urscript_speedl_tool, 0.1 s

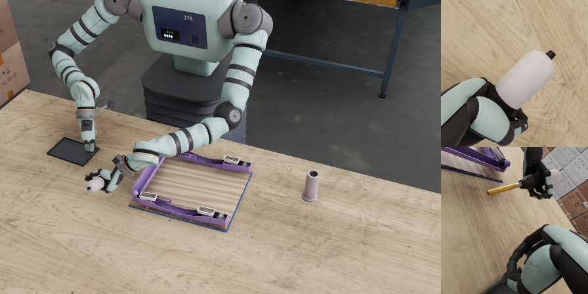R -414 1100 1280, -1 100 -1, 7 -1 -100, 0, tips 15 34 90, 16 43 92, 6 37 53. L -383 1047 1094, -97 7 24, 4 -92 40, 0, tips 13 -31 102, 17 -37 103, 4 -35 101. Base. Camera 1132, 0 64 77, 100 -1 0

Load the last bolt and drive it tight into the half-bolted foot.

speedl(in_tool([0.053, 0.027, 0.006, -0.06, -0.14, -0.70]), a=5) # right
rq_move(255) # right
set_thumb([0.000, 0.000, 0.000]) # right
set_index([0.000, 0.000, 0.000]) # right
set_middle([0.000, 0.000, 0.000]) # right
speedl(in_tool([-0.039, -0.016, 0.012, -0.01, 0.00, -0.05]), a=5) # left
rq_move(255) # left
set_thumb([0.000, 0.000, 0.000]) # left
set_index([0.000, 0.000, 0.000]) # left
set_middle([0.000, 0.000, 0.000]) # left
set_base([0.000, 0.000, 0.00])
